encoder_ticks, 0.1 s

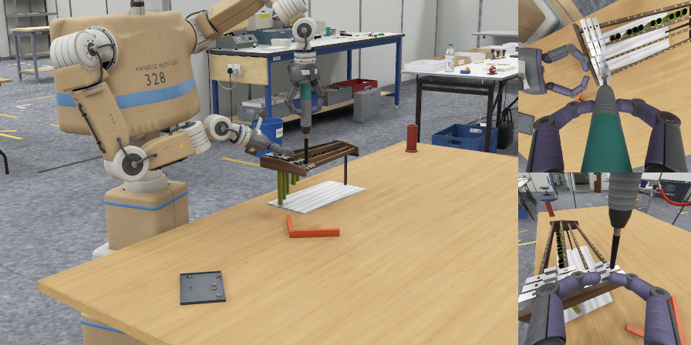R joints 14 -6 -57 96 10 -44 94, 401 149 179, 64 65 -41, 72 -70 0, 10, tips 0 -13 130, 0 13 131. L joints 122 9 -123 84 -66 34 37, 439 167 287, 0 0 -100, 58 81 0, 24, tips 0 22 130, 0 -19 130. Torso joints 542. Base. Camera 1088 -1554 640, -40 87 -27, 91 41 -3
2203,1975,1395,3140,2166,1551,3121,10,0,-13,130,0,13,131,3441,2156,644,3005,1297,2433,2471,24,0,22,130,0,-19,130,542,0,0,2048

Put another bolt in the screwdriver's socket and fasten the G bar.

2203,1975,1395,3139,2166,1551,3121,10,0,-13,130,0,13,131,3439,2156,643,3005,1298,2431,2471,9,0,8,123,0,2,118,542,0,0,2048
